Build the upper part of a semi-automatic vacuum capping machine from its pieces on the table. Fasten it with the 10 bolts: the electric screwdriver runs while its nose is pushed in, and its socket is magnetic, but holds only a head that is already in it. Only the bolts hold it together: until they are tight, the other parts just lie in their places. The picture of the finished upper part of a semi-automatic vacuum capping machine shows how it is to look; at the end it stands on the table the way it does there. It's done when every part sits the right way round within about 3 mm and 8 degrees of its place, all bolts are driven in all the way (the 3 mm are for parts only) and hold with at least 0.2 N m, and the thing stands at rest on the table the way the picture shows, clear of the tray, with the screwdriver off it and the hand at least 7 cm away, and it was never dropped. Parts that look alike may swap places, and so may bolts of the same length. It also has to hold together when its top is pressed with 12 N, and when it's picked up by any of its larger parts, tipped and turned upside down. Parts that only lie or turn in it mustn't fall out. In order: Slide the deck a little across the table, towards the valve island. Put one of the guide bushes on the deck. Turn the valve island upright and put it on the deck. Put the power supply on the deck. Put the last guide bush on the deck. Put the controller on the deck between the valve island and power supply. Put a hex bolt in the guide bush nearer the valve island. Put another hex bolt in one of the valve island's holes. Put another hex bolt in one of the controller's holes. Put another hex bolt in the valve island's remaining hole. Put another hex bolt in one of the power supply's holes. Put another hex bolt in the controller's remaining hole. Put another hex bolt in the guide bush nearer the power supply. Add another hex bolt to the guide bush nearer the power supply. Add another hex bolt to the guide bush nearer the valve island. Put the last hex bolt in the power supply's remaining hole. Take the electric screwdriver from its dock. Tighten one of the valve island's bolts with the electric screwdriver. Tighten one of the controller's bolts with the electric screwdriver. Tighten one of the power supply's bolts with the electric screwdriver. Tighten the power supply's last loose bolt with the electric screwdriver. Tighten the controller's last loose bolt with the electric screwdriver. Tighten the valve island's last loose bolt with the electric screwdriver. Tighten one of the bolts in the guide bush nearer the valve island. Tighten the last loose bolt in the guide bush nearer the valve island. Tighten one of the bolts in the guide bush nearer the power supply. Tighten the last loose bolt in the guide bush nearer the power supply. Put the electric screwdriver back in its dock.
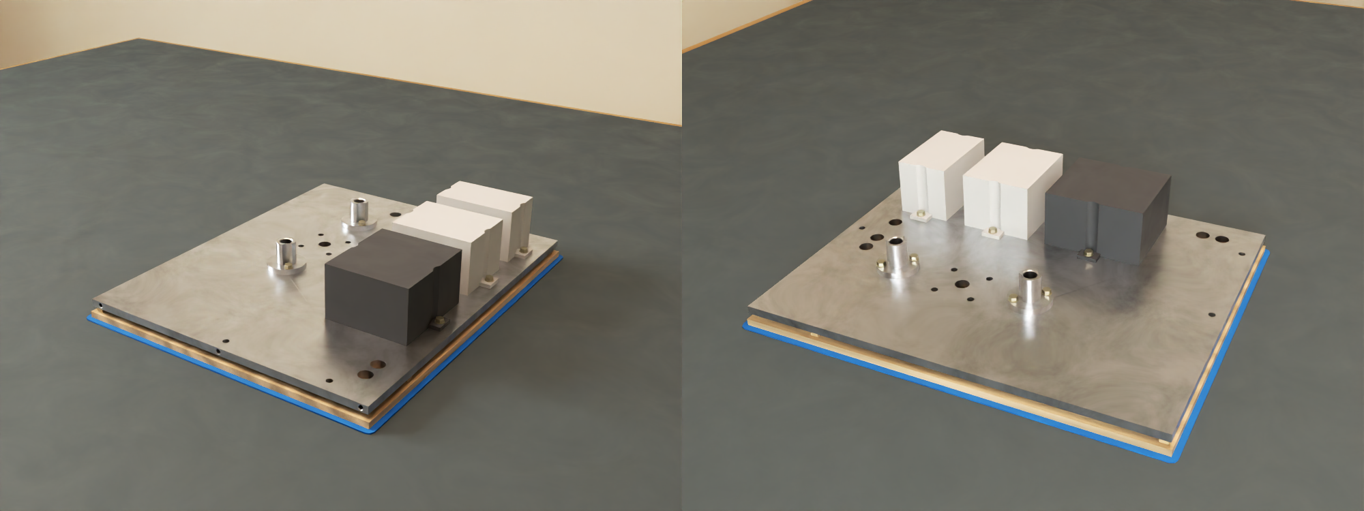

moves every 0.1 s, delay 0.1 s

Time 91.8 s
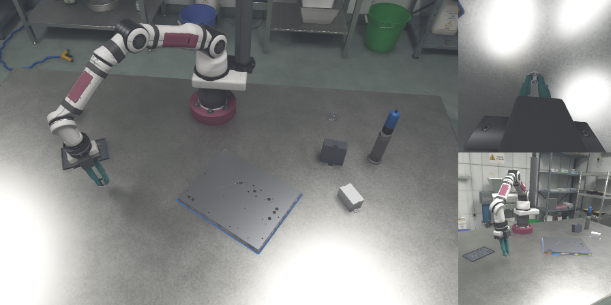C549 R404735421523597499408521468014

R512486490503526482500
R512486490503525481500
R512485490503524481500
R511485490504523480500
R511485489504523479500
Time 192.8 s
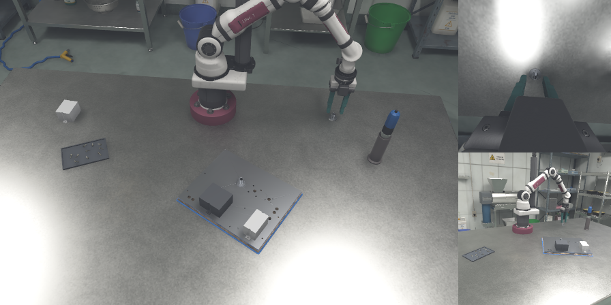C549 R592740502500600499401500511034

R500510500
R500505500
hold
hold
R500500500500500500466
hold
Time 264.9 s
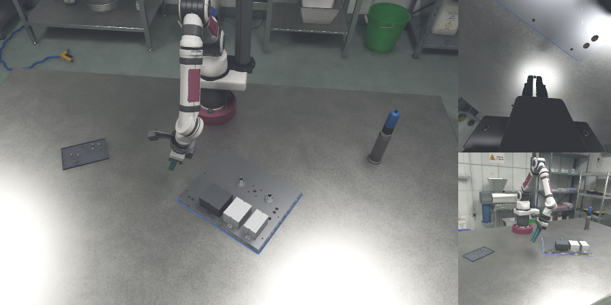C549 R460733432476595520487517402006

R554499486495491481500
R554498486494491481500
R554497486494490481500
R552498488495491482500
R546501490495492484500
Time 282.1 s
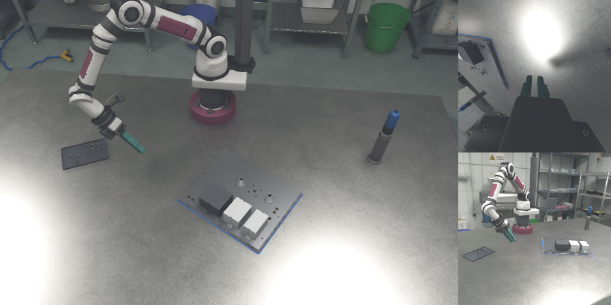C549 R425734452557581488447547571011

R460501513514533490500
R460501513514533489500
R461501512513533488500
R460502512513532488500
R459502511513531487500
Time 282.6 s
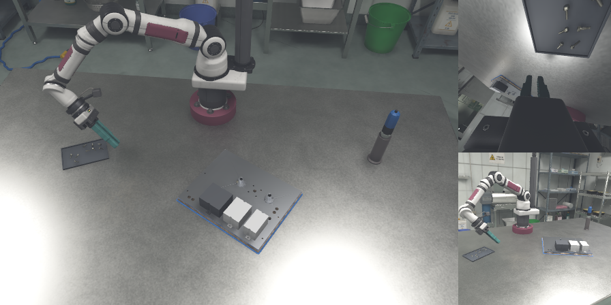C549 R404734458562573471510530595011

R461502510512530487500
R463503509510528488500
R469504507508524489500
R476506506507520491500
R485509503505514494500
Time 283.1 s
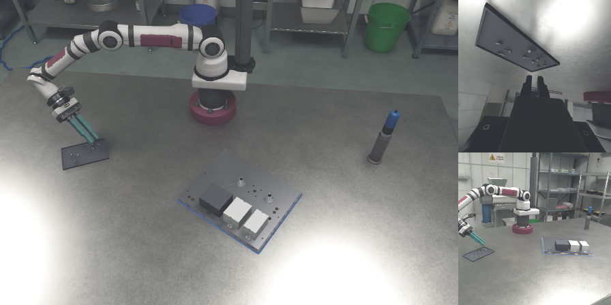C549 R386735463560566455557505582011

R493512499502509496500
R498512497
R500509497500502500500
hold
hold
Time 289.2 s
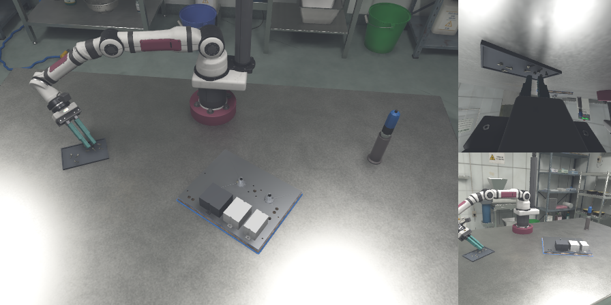C549 R385740461558565451564501577011

R502503498501498500500
R502503498
R503504497
R503504497
R501503499
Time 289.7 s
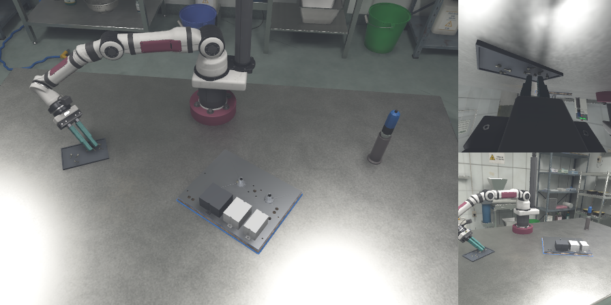C549 R387742460559565453562500578011

R500502500
R500502501
R500503501
R500503500
R500500500
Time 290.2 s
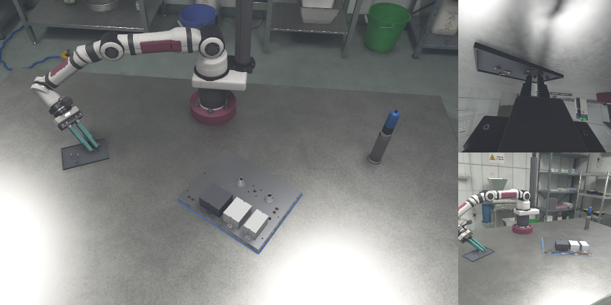C549 R387743460559565452562501578011

hold
hold
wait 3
R500500500500500500489
hold
hold
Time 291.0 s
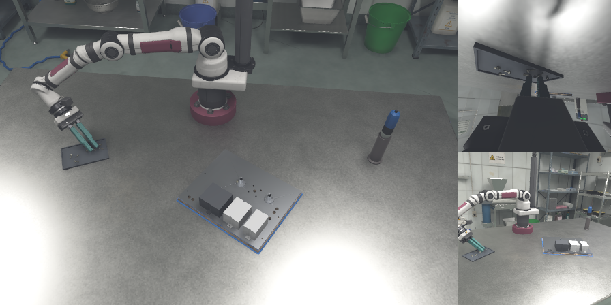C549 R387743460559565453562500578007

hold
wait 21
R500497500
R501494500
R502489499
R504485497502500499500
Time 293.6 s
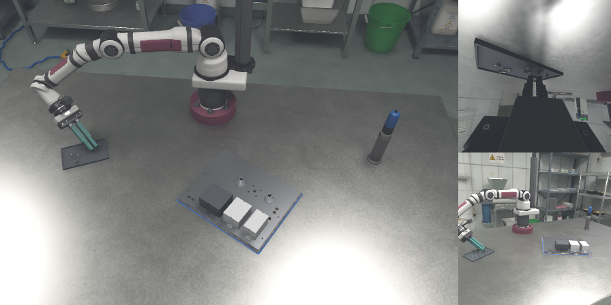C549 R387739460559566453562500578006

R511485493506501496500
R519487488511502494500
R527491482516503493500
R534496478520505492500
R538498475523506492500
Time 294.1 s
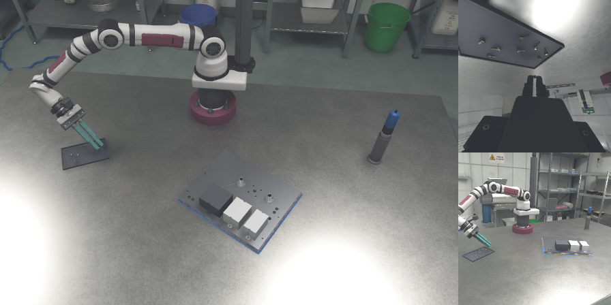C549 R401735451564570468566472570006

R539499474525506492500
R540499474525507494500
R542498474525508496500
R542497473525509498500
R541498473525509500500
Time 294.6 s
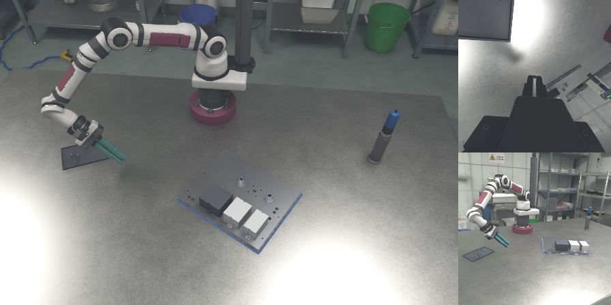C549 R421734438566575490571443542006

R541499473524509502500
R540498471523510504500
R540498471523511506500
R539497472522511507500
R538497472520511508500
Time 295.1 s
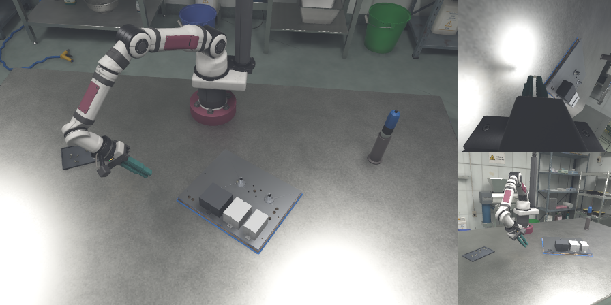C549 R443733423558580513581441500006

R537497471519511510500
R538498471519512511500
R538498472518513512500
R539499472516513513500
R540499473514513514500
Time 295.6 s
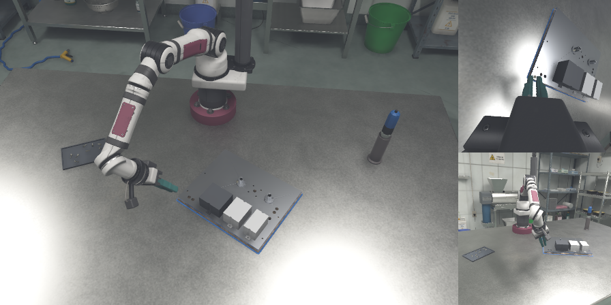C549 R464732408545584531587467465006

R538500473512513515500
R535501474510512515500
R529504478508511512500
R523508485505508509500
R515511492503505505500
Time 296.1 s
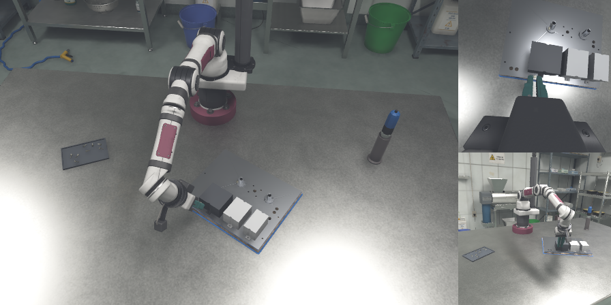C549 R481733396530587539583496444006

R509514498501503502500
R504513501
R502509501
R500505500
hold
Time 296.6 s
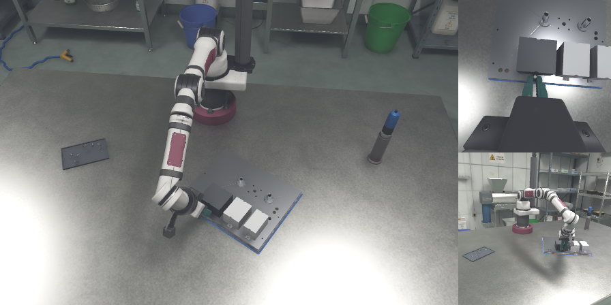C549 R483739396530587538581498442006

R500500500
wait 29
R501500501
hold
R501500501
hold
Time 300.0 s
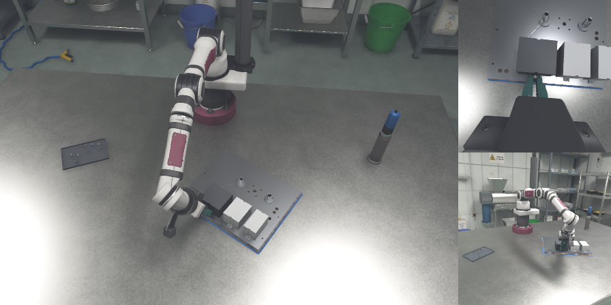C549 R484739396530587538581498442006

R500500500
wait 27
R500501500
R500502500
R500503500
hold
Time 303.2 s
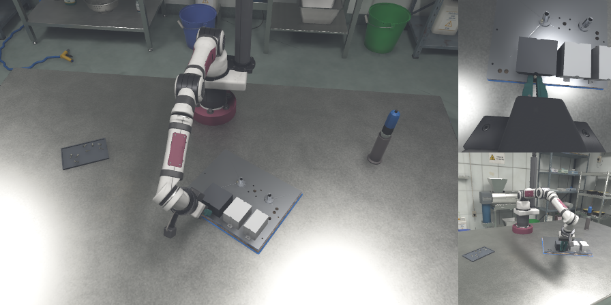C549 R484740396530587538581498442006

R500501500
R500502500
hold
R500502500
R500501500
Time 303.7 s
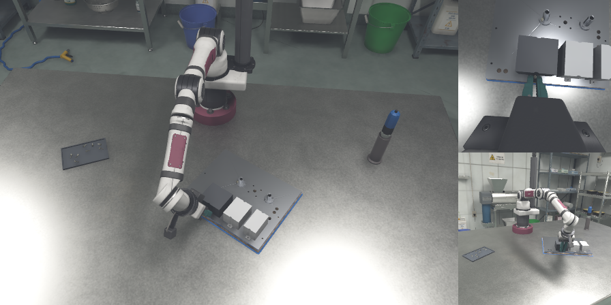C549 R484741396530587538581498442006

R500500500500500500514
R500500500500500500505
hold
hold
hold
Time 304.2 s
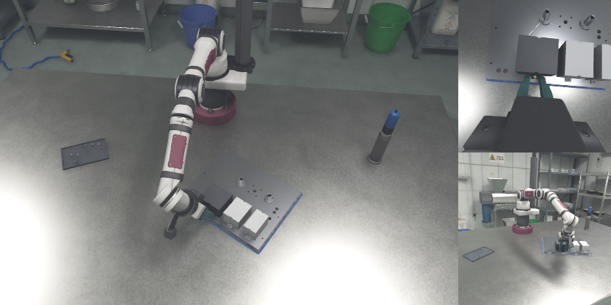C549 R484741396530587538581498442014

hold
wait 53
R499497499
R499493498
R498488497
R496483496499499500500
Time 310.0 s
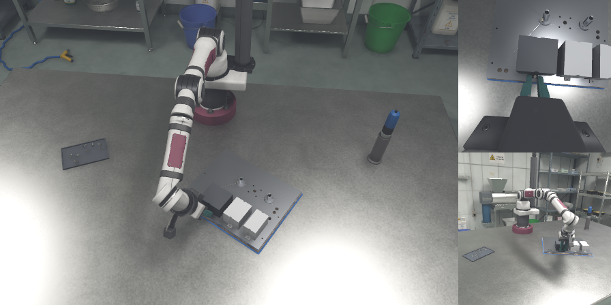C549 R483739396530587538581498442011

R492481499499498498500
R488482504498497495500
R481487511496494491500
R475493519493492487500
R469498524491490485500
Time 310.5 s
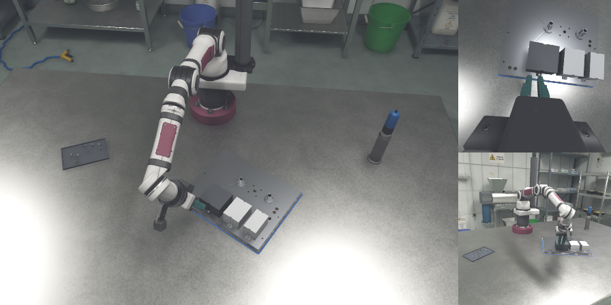C549 R476730398536586536584487448011

R465501526488489483500
R463501528486488483500
R462501529484488484505
R462502529482489485500
R462504529481490486503
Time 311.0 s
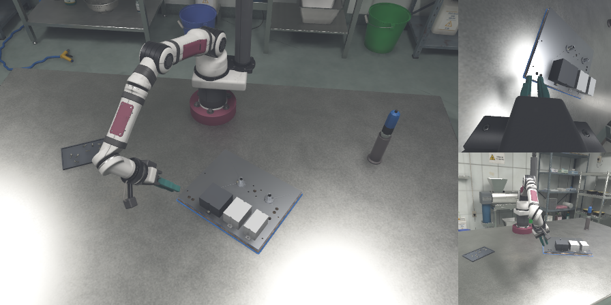C549 R455730414558579521581446478016

R462505529480490488500
R461504527478491489500
R460503526476492491500
R460503527475493493503
R461503528474493495500
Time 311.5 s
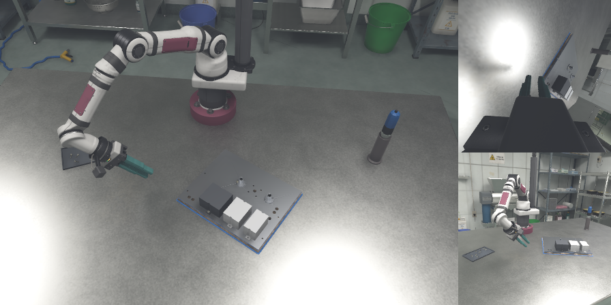C549 R435731428570571501570430514014

R461503528473494496504
R461503526472495498500
R462504524472495501500
R461504525472496504500
R459504526471497505500
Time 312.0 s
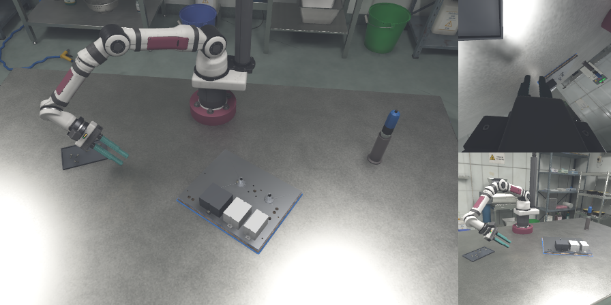C549 R414733442575561474564446555018

R458504526472498507500
R459504525473499509500
R465506521476500509500
R472508516480500509500
R481509510486501507500
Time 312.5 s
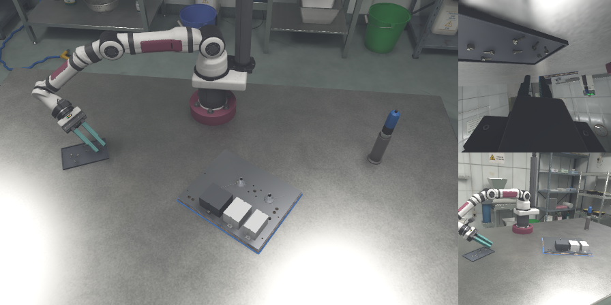C549 R393735455568550447566488574018

R491510504491501505500
R498510500495500503500
R501508498
R502505498
hold
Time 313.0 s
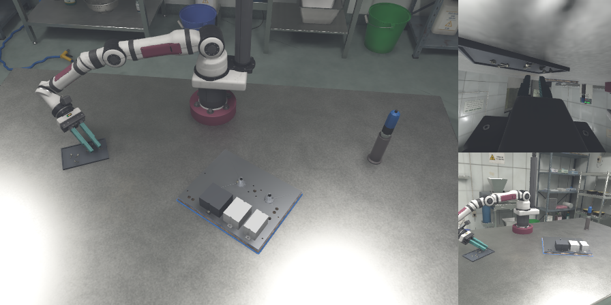C549 R390740457565547441567501574018

hold
hold
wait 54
R500497500
R500493500
R499489500500502500500
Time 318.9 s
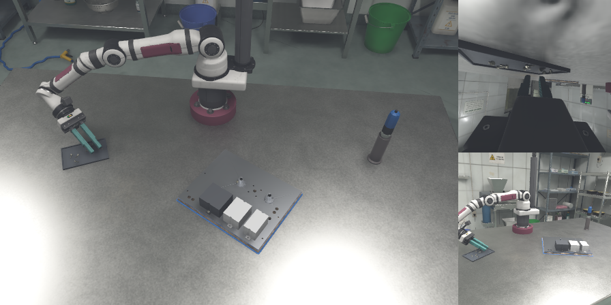C549 R390739457565548441567501574018

R499486500500504500500
R498487500500508500500
R496490500500513500500
R494495499500518500500
R493499499500522500503
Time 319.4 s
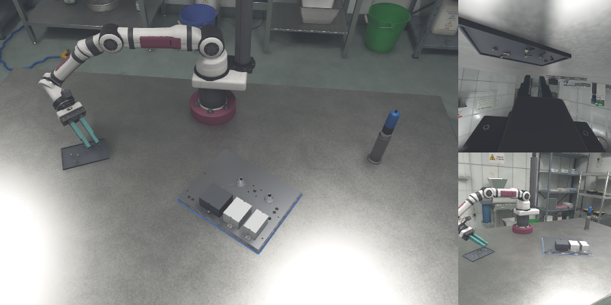C549 R389733456554548431578501562018

R493501499500524499500
R492501499500524499497
R491501499499524500500
R491501500498524500492
R492501500498524500500
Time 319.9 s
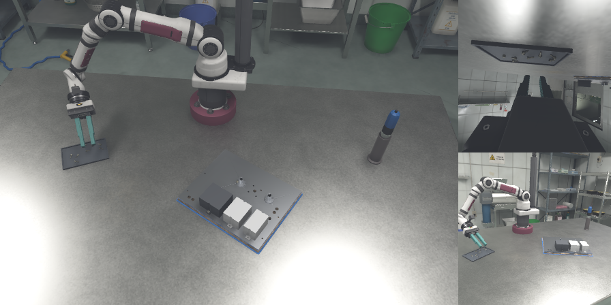C549 R384734455518546413598501521013

R492501501497524500500
R491501502497524500500
R491501502497524500500
R492501502497524500500
R492501502498523501503
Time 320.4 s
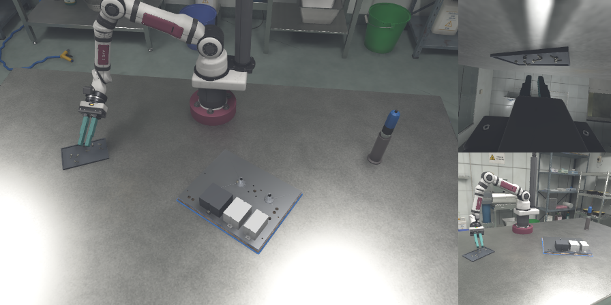C549 R380734455478542412597501476013

R492503501498521501500
R492506500498517501500
R492508498499512501495
R493510496500508500500
R495508496500504500500
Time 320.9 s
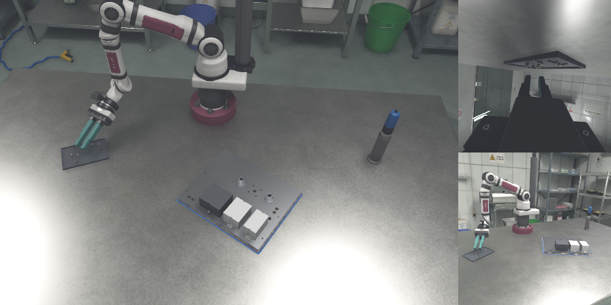C549 R376737455451539422585501447011

R497506496
hold
hold
hold
hold
hold
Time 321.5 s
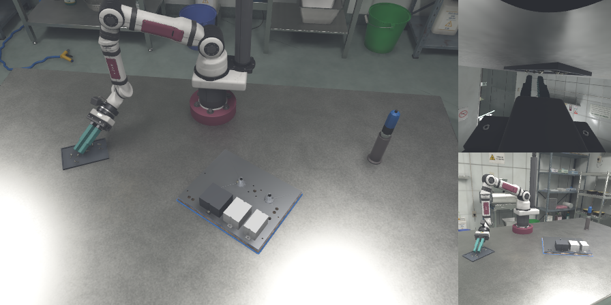C549 R374739454449539423584501445011

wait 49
R499501499
R498502498
R497503498
R497503498
R497504497
R498504496
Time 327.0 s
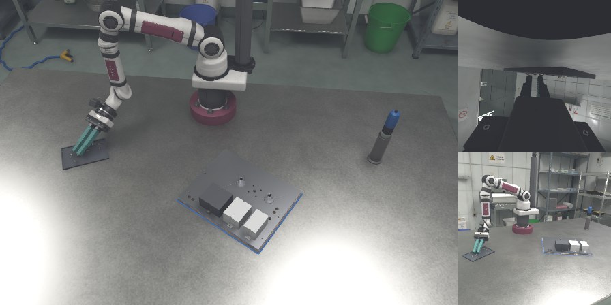C549 R373741452449539423584501445011

R498503497
R499502499
R500502500
R500502501
R500502501
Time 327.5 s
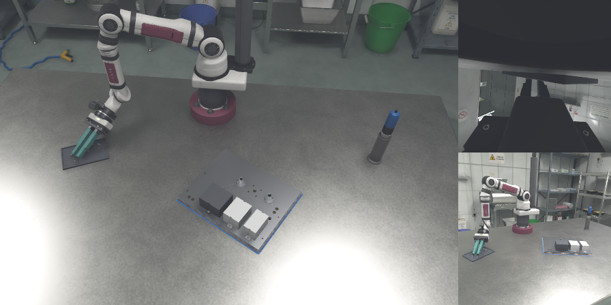C549 R372742452449539423584501445011

R501503500
R501504500
R500500500
hold
hold
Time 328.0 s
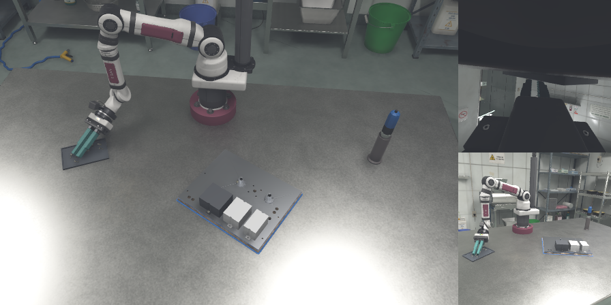C549 R372742452449539423584501445011

hold
hold
hold
R501500500500500500489
hold
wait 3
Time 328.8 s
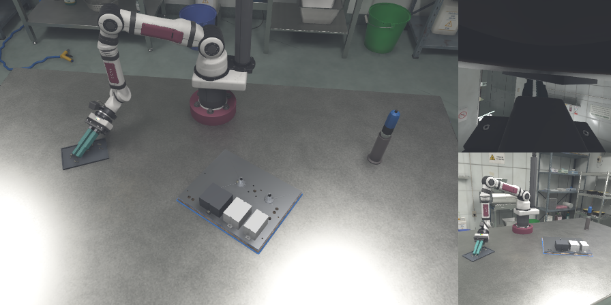C549 R373742452449539423584501445006

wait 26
R500497500
R500492500
R502485498500499501500
R505480494501496502500
R511475489503492505500
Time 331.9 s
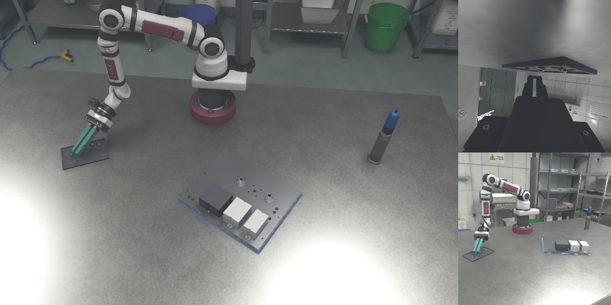C549 R374736451450539422585503447006

R518472484505489507500
R527473478507485510500
R533475475508481512500
R537477473509479513500
R540478472510478513500
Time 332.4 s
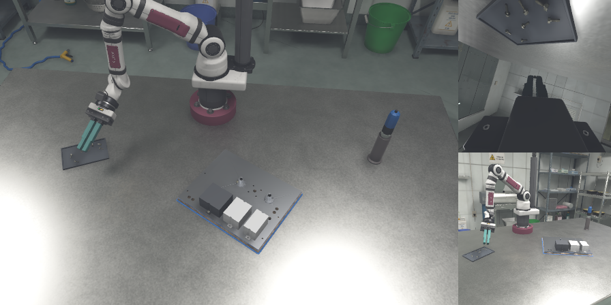C549 R389722440466542416593526475006

R542479472510478513500
R543481473510477514500
R544483474510477514500
R545484475510477514500
R547486476510476514500
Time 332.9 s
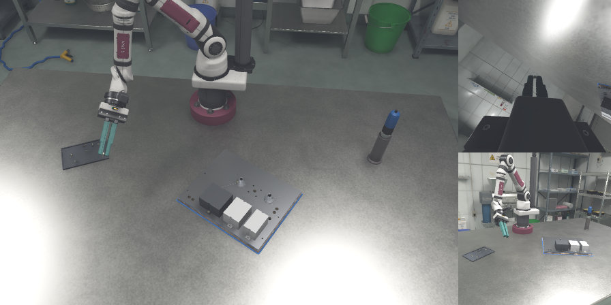C549 R413713426487553416584551520006

R547489478511476514500
R548493479511477514500
R549495481511477514500
R549497482511476514500
R550499483511475514500
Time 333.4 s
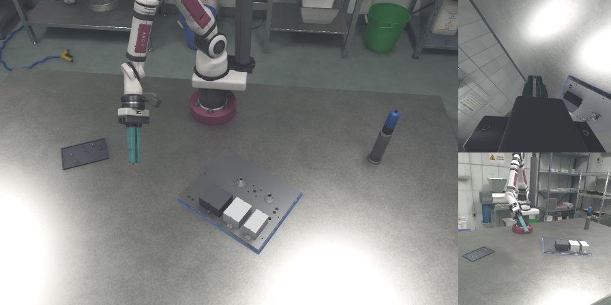C549 R439709416504569428550561561006

R550501485511476514500
R549504487511477514500
R548505488511477514500
R545506490510477513500
R541507492509479512500
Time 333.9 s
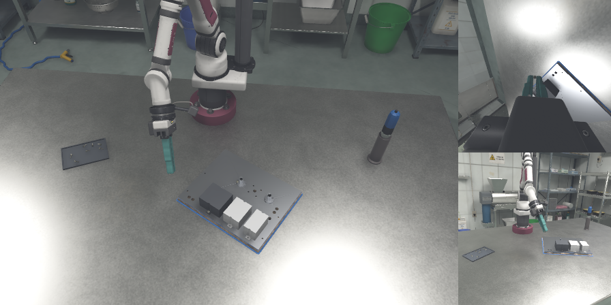C549 R465711410510584447501553585006

R537508492509481511500
R536509493509482511500
R537510494509482511500
R539512495509481511500
R542514495510480512500
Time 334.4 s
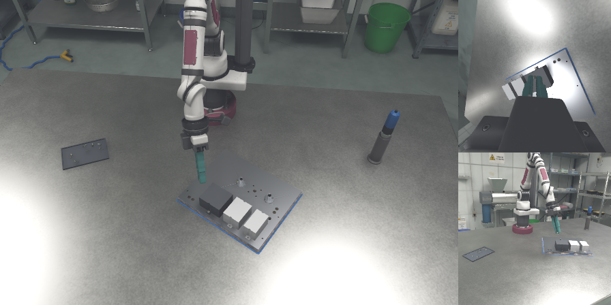C549 R485716406505593465461534585006

R544516495510480513500
R543518497510480512500
R538519499509481511500
R532518500508483510500
R526517501506486508500
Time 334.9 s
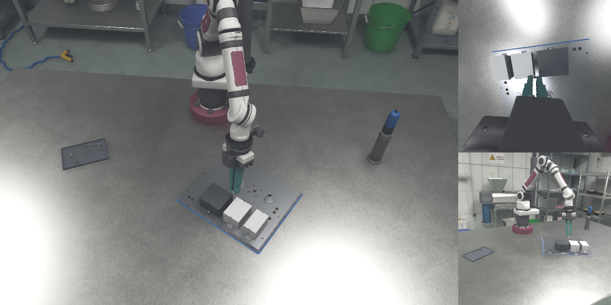C549 R506726405492598482428507569006

R520516500505489506500
R513516499504493504500
R507517498502495502500
R503517497501497501500
R500516497
